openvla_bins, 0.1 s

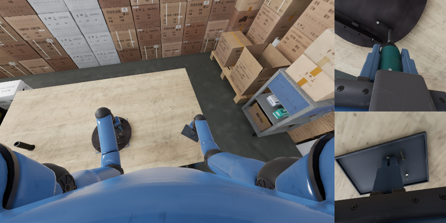R 213 168 1031, -1 51 86, 81 50 -29, 2. L -342 126 879, 1 50 87, 86 -45 26, 36. Base. Camera 993, 0 -50 -87

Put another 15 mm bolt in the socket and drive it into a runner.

128 127 127 128 128 128 1 128 129 128 128 128 128 72 128 128 128
